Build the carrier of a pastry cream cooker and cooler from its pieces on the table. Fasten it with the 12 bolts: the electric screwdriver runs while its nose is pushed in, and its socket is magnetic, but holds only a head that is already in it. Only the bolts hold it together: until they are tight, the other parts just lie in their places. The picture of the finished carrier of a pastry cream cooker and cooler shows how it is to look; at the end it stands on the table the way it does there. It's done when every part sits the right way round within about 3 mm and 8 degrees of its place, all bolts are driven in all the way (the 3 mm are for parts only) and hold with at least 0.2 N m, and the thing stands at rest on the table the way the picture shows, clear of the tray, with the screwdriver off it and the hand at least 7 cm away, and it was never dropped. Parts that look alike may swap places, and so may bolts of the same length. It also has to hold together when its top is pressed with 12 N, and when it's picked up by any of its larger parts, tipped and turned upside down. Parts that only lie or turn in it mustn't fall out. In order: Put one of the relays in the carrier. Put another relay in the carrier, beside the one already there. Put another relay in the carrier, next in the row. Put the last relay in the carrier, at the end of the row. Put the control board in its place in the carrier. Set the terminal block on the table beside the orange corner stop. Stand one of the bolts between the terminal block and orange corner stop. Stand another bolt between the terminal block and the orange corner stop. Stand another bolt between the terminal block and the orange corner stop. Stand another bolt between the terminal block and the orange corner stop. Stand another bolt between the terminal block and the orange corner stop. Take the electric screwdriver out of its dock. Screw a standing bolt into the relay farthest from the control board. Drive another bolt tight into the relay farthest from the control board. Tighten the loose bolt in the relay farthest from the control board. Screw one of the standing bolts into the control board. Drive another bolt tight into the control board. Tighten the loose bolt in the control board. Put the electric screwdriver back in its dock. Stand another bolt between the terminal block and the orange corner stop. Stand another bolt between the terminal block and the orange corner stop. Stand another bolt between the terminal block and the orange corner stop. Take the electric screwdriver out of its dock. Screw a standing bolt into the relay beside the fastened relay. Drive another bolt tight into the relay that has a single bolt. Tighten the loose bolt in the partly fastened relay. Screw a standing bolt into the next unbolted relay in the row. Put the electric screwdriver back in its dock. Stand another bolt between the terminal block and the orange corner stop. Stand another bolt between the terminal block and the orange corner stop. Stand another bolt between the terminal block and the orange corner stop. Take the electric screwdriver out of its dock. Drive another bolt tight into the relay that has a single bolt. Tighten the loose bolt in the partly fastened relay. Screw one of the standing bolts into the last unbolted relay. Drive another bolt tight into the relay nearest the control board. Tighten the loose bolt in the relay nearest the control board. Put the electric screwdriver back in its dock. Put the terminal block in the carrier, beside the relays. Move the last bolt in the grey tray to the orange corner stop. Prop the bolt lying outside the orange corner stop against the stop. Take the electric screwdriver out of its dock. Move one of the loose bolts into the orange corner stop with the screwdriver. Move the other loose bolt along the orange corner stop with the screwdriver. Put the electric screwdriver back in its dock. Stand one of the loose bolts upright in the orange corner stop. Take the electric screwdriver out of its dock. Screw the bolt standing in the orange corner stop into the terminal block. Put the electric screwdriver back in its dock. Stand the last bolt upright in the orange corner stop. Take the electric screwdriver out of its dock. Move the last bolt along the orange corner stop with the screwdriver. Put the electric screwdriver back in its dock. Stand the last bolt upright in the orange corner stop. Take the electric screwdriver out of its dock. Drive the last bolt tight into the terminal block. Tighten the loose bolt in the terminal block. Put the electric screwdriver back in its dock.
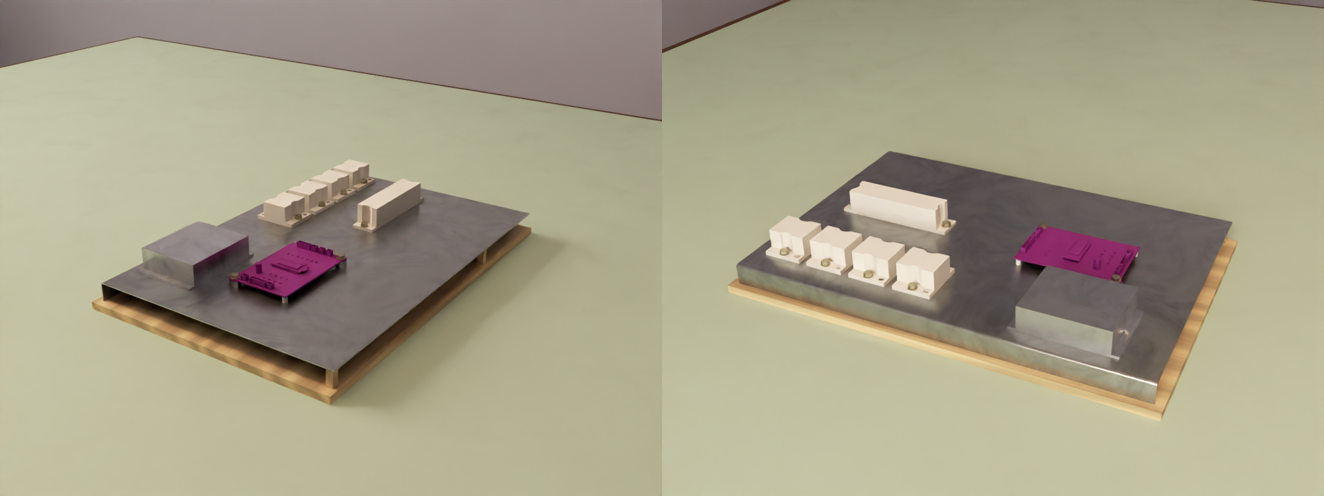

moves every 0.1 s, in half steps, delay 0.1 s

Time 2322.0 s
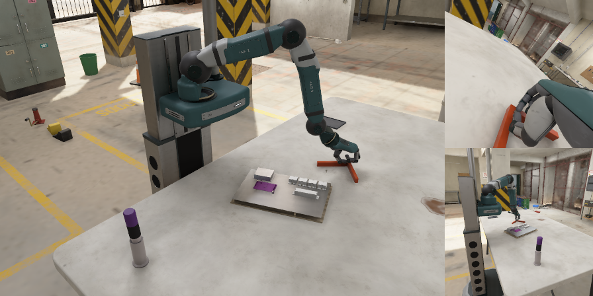C527 R620692577516598511597486482000t518536606i519554608m507543571e557560573

hold
hold
hold
hold
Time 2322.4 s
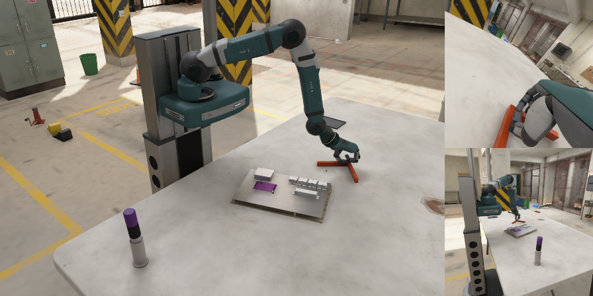C527 R620692577516598511597486482000t518536606i519554608m507543571e557560573

hold
hold
hold
hold
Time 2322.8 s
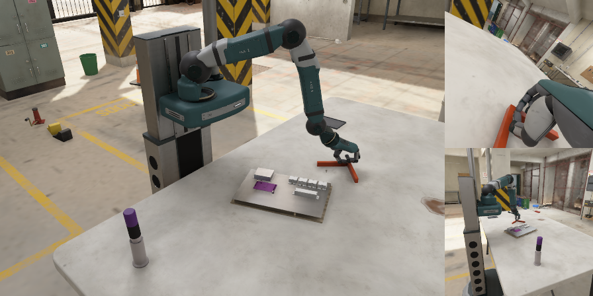C527 R620692577516598511597486482000t518536606i519554608m507543571e557560573

hold
hold
hold
hold
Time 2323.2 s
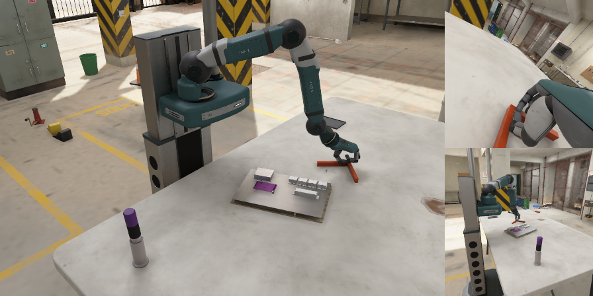C527 R620692577516598511597486482000t518536606i519554608m507543571e557560573

hold
hold
hold
R501500497
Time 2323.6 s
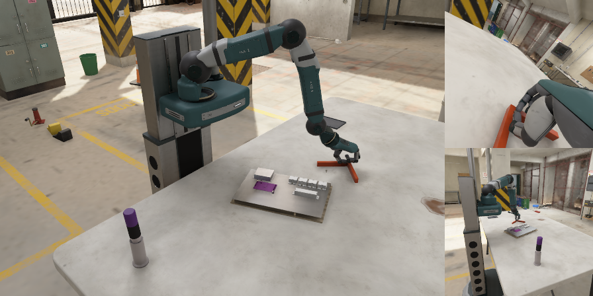C527 R620692577516598511597486482000t518536606i519554608m507543571e557560573

hold
R501502497t500499500
hold
R499502498
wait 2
Rt500502500i500503500
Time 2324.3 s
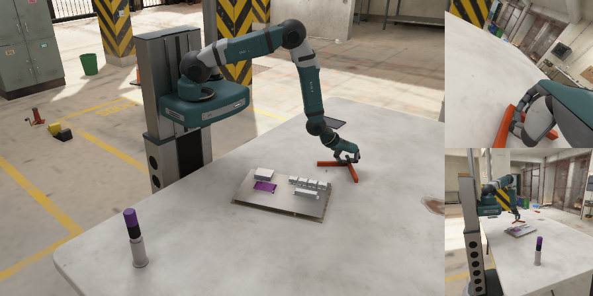C527 R620692576516598511597486482000t518535606i519554608m507543571e557561573

Ri499503500
Ri499504500
Ri500501500
Rt500501500m500500501
Ri500499500m500500502
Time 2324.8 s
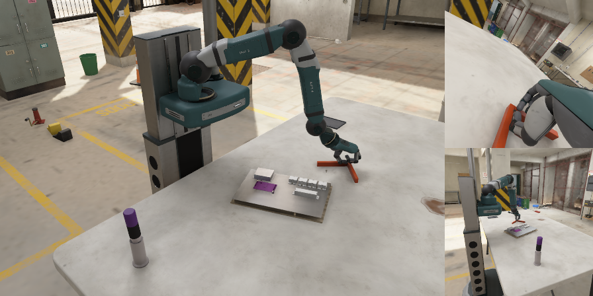C527 R620692576516598511597486482000t518537606i519557608m507543571e557561573

hold
Rm500500502
Rt499500500
hold
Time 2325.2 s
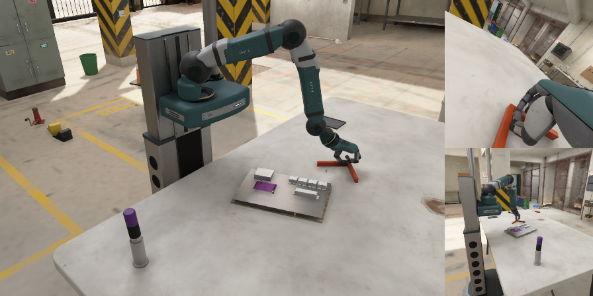C527 R620692576516598511597486482000t518538606i518557608m507543573e557561573

hold
hold
hold
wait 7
Rm500500501
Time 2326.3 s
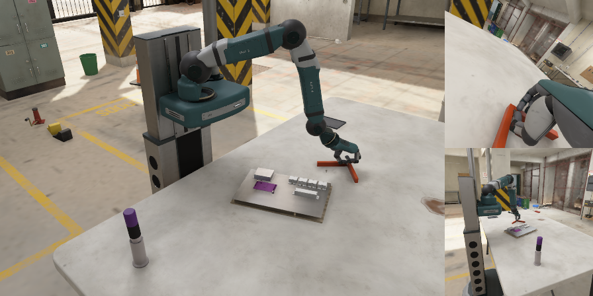C527 R620692576516598511597486482000t517538606i518557608m507543573e557561573

hold
hold
hold
hold
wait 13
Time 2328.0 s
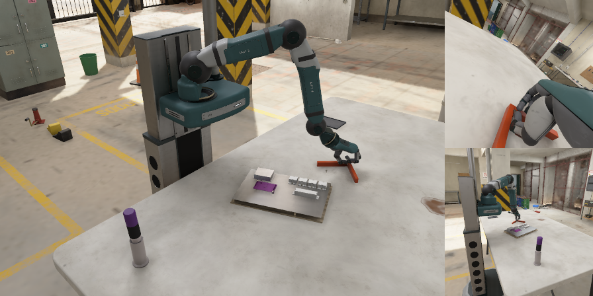C527 R620692576516598511597486482000t517538606i518556608m507543574e557561573

hold
hold
hold
hold
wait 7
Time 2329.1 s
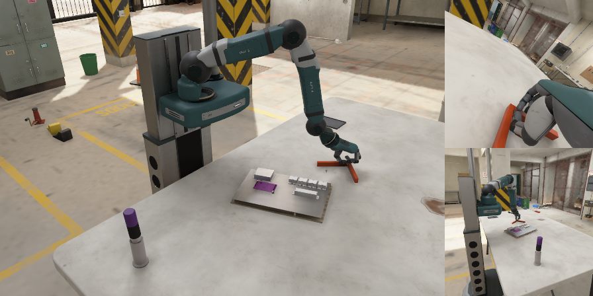C527 R620692576516598511597486482000t517538606i518556608m507543574e557561573

hold
hold
hold
hold
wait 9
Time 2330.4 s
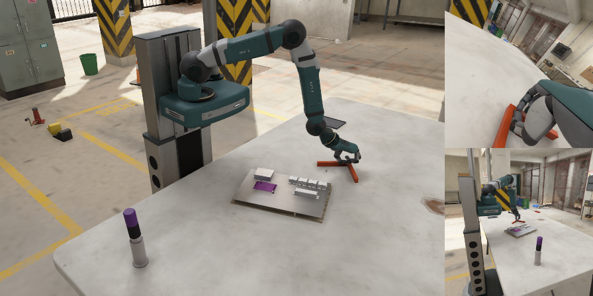C527 R620692576516598511597486482000t517538606i518556608m507543574e557561573

hold
hold
hold
hold
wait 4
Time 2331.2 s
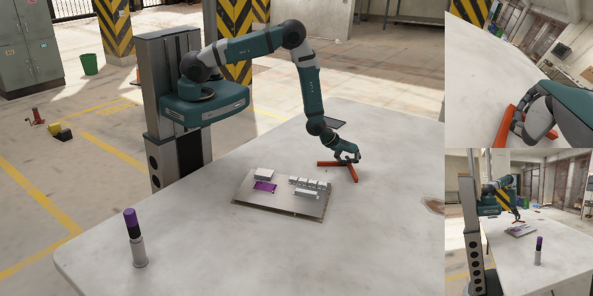C527 R620692576516598511597486482000t517538606i518556608m507543574e557561573

hold
hold
R499498498500500500500
R501498497
R501500497
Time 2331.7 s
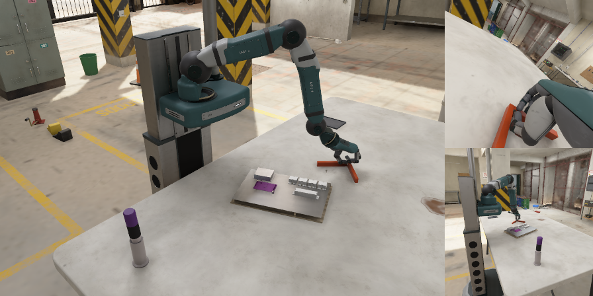C527 R620692576516598511597486482000t517538606i518556608m507543574e557560573

R501500497
hold
R498498496t500498500i500501500
R497498495500500500500i500502500
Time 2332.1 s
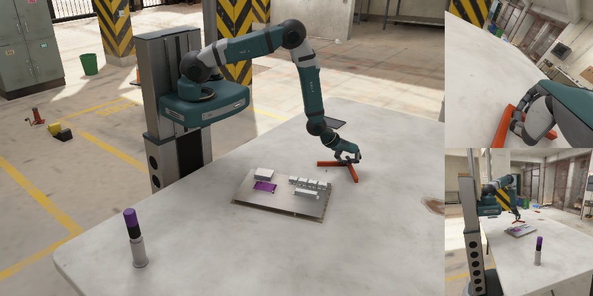C527 R620692576516598511597486482000t517538606i518557608m507543574e557560572

R499496494t500498500
R499494494500500500500
R496490493t500499500i500501500
R495486491500500500500t500497500i499502500
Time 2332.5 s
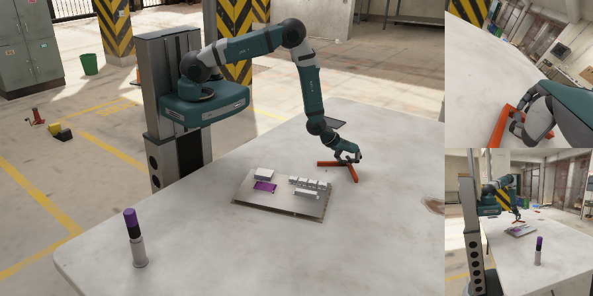C527 R620690574516598510597486482000t517536606i519558608m507543574e556559572

R497484490
R500484491500500500500t500498500
R502484492i500501500
R501488493500500500500
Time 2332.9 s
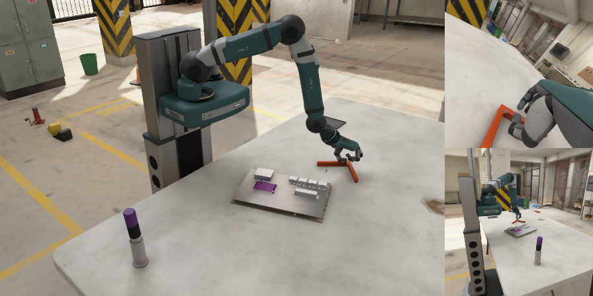C527 R620687573516598510597486481004t517533606i518560608m507543574e555556571

hold
R499498498500500500500
hold
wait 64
R496498493498500501500
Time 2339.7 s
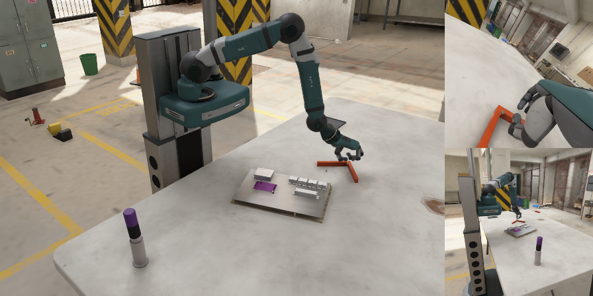C527 R620686572516598509597486481004t517533606i518561608m507543574e555555570

R487490468494500501500
R478484443488500499500
R470480423484500500500
R463478411482500501500
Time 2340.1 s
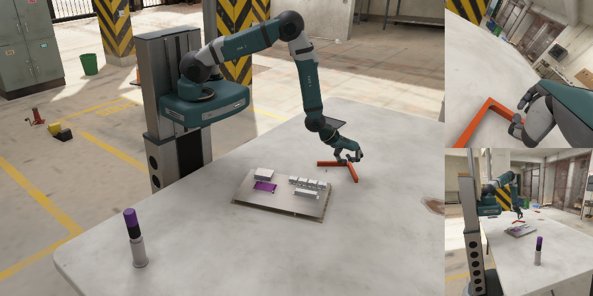C527 R616684563516599503597485482004t517533606i518561608m507543574e553553567

R455478408483502502500
R451478410483502502500
R450478411481502503500
R446476409482504505500
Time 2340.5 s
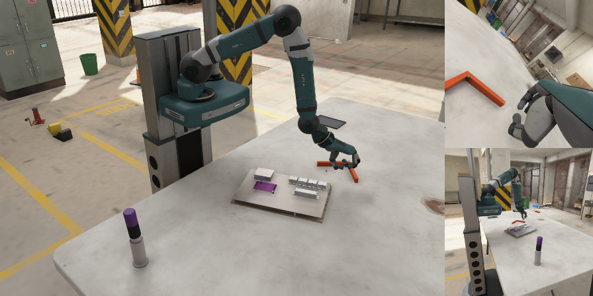C527 R607679544515598490597484483004t517533606i518561608m507543574e549547557

R442476411482504505500
R438476415482504505500
R437478418483504507500
R437480418483504507500
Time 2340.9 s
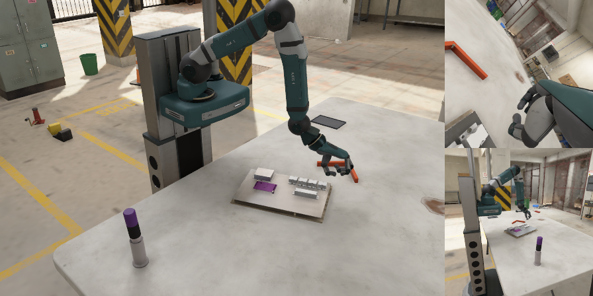C527 R592673523510596476597485482004t517533606i518561608m507543574e540539545

R433482418483504507500
R429484420482506510500
R427482424484506509500
R426480426484506509500
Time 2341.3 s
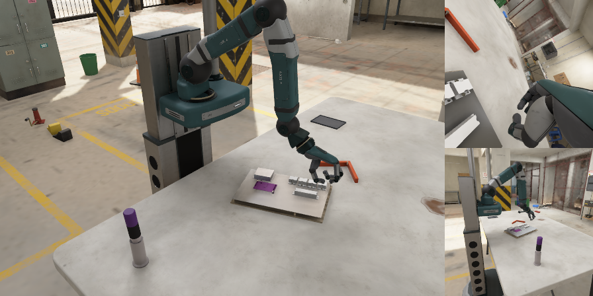C527 R579669508505594465597488481004t517533606i518561608m507543574e535536539

R425480429485506510500
R423482433483506511500
R417482436483506511500
R414480438486506512500
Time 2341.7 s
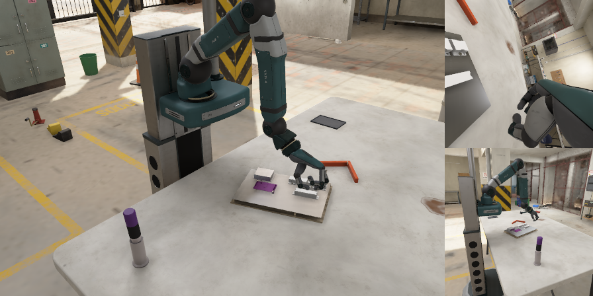C527 R563665494497589454597492478004t517533606i518561608m507543574e526532532

R412478439487508514500
R411478441487508514500
R409478445487508514500
R406478449485508515500
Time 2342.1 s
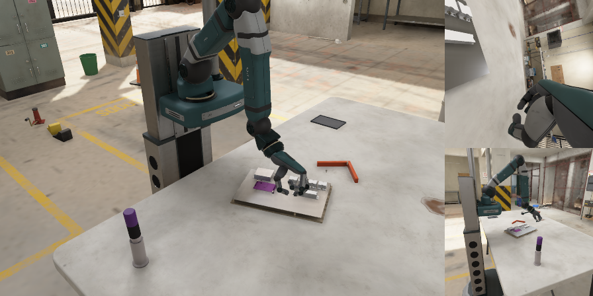C527 R544660481486583446596499473004t517533606i518561608m507543574e515528526

R403480450488508516500
R402480453489508517500
R399478457489508517500
R400476459489508517500
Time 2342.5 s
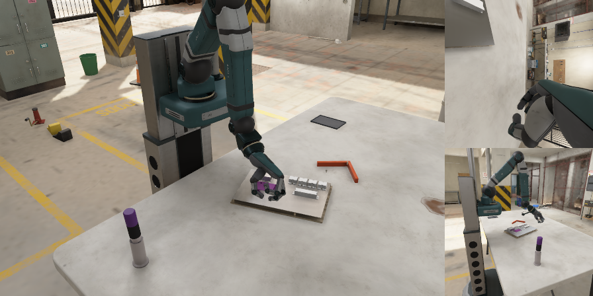C527 R521654470472574440594509467004t517533606i518561608m507543574e501523523

R400478466492508518500
R399480468492510518500
R398482471492510518500
R398482476493508520500
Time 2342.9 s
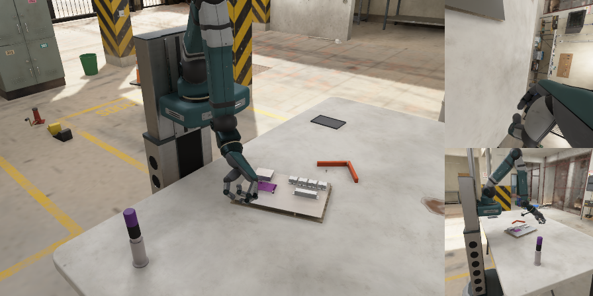C527 R503650464460567437590517461004t517533606i518561608m507543574e493521522

R395480479495508521500
R395478482495510521500
R393478487495510521500
R392476490495510521500
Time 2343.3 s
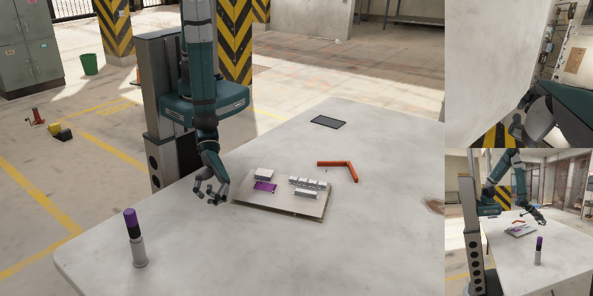C527 R480645460447558438584528455004t517533606i518561608m507543574e482518523

R393476492498508522500
R392476495499508523500
R393476499499508523500
R394476503501508522500
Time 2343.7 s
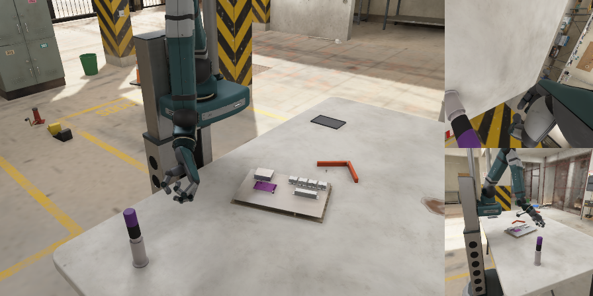C527 R458640458435547440576541450004t517533606i518561608m507543574e473516526

R401476506502508520500
R414478510502506517500
R433484511501506515500
R455490509501504511500
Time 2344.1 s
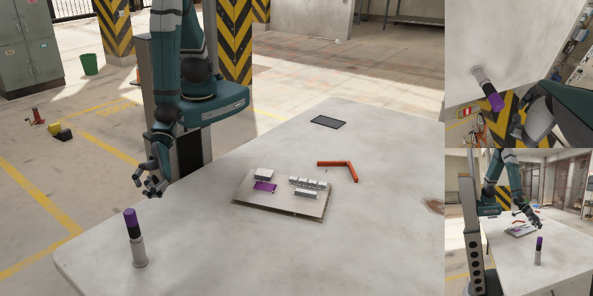C527 R437634460426537444567552447004t517533606i518561608m507543574e464514531

R475496504
hold
hold
hold
hold
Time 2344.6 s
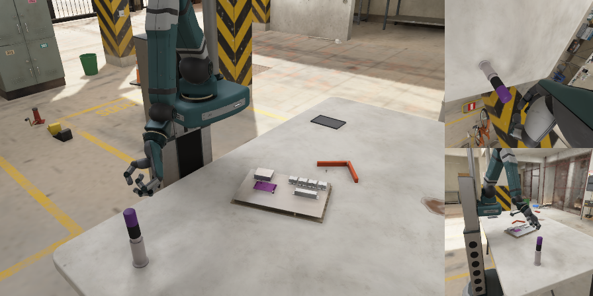C527 R434634461425536445565554446004t517533606i518561608m507543574e463513532

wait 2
B500500502
R508500498500498500500 B500500513
R527500495500494500500 B500500529
R540498495500490500500 B500500536
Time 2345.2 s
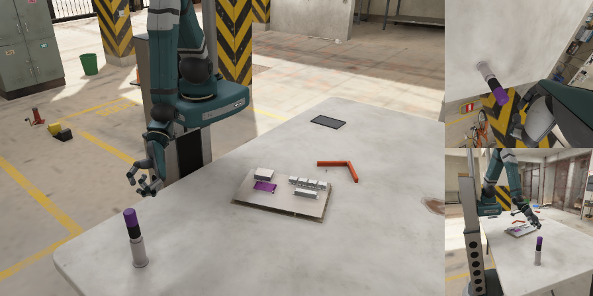C527 R439634460427536442567554449004t517533606i518561608m507543574e464513532

R534498497500492500500 B500500529
R504500498500500500500 B498500515
R478500501500504500500 B489500511
R481500502500504500500 B478500518
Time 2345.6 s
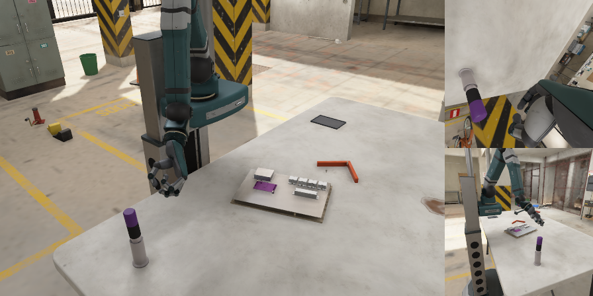C527 R451634458433536435571554456004t517533606i518561608m507543574e470513532

R500498504499500498500 B472499528
R514498503499496498500 B476499527
R507500497500498500500
R489502493501504502500
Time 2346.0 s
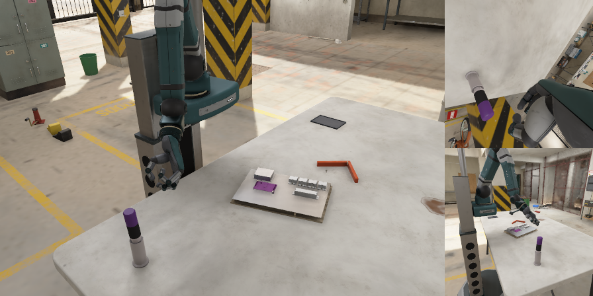C527 R450633465436536432574553459004t517533606i518561608m507543574e465513539

R475502496500506500500
R471500502500506500500
R479498505500504500500
R492500501
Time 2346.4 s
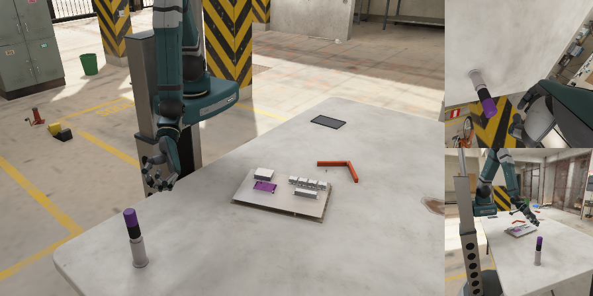C527 R446634465434536434573554457004t517533606i518561608m507543574e464513539

hold
hold
hold
hold
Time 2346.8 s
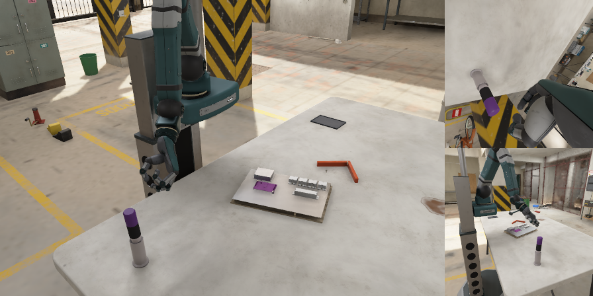C527 R445634465434536434572554456004t517533606i518561608m507543574e464513539

hold
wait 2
E496499
E479497
E452492
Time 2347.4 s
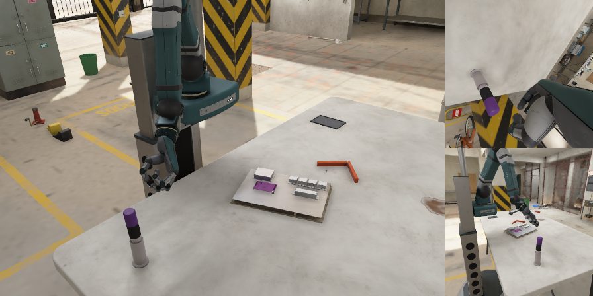C527 R445634465434536434572554456004t517533606i518561608m507543574e464513539

E421487
E391481
E367477
E351475
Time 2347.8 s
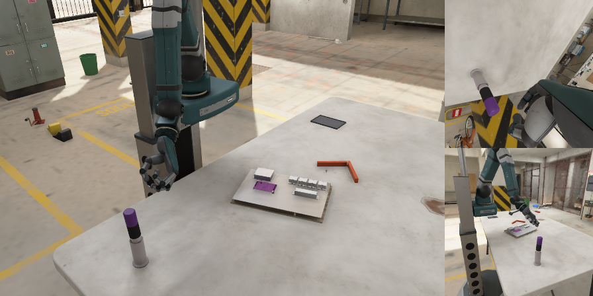C527 R445634465434536434572554456004t517533606i518561608m507543574e464513539

E344474
E347474
E359476
E380479
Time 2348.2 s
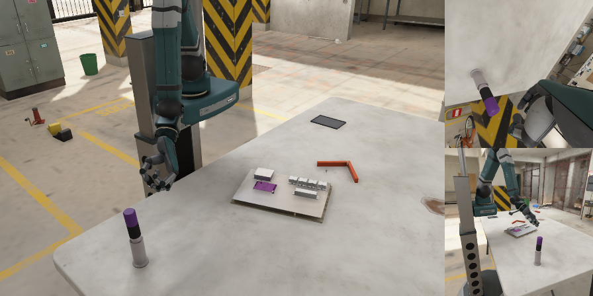C527 R445634465434536434572554456004t517533606i518561608m507543574e464513539

E408484
E442490
hold
hold
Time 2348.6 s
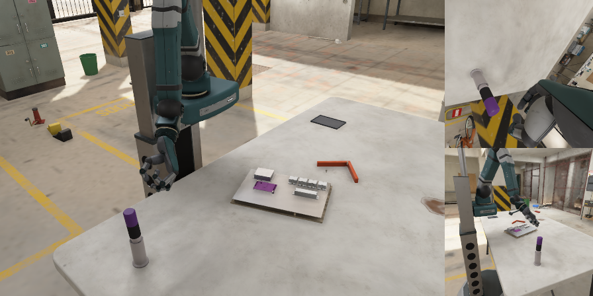C527 R445634465434536434572554456004t517533606i518561608m507543574e464513539

hold
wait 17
Ri500501500
Rt500493507i499510505m499501506
Rt500471516i497533509m498515526
